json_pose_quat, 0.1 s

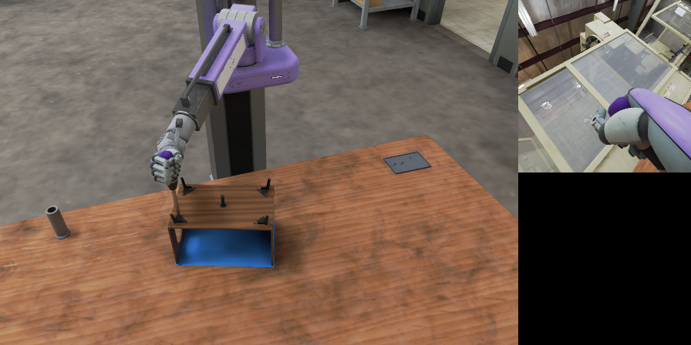R 723 -330 364, 87 48 13, 42 -85 32, 0, tips 36 65 102, 19 32 73, 6 29 74, -8 26 69, -20 27 68. Base. Camera 1567 -364 1031, -74 20 -64, 29 96 -3
{"arm": {"position": [0.723, -0.330, 0.364], "rotation": [0.067, -0.601, -0.268, -0.750], "gripper": 0.000, "thumb": [0.036, 0.065, 0.102], "index": [0.019, 0.032, 0.073], "middle": [0.006, 0.029, 0.074], "ring": [-0.008, 0.026, 0.069], "little": [-0.020, 0.027, 0.068]}, "base": [0.000, 0.000, 0.000]}

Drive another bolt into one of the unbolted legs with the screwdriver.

{"arm": {"position": [0.723, -0.330, 0.363], "rotation": [0.067, -0.603, -0.270, -0.748], "thumb": [0.034, 0.069, 0.100], "index": [0.019, 0.031, 0.066], "middle": [0.006, 0.029, 0.073], "ring": [-0.009, 0.029, 0.054], "little": [-0.017, 0.028, 0.053]}}
